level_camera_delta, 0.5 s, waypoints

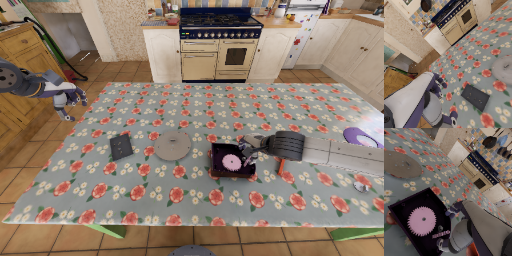R 224 516 338, 1 100 1, -20 -1 98, 59, tips 15 10 124, 24 84 125, 6 84 125, -10 40 66, -22 39 60. L -387 329 387, 0 100 0, -1 0 -100, 41, tips 15 -9 117, 15 -85 118, 6 -44 74, -10 -40 66, -21 -39 59. Base. Camera 1381, 0 73 69, 100 0 0

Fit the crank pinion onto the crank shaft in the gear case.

R499495499500498500498t500502500i500500500m500499500r501501500l500500500 L500500500500500500501t500500500i500500500m500500500r500500499l500500500 B500500500
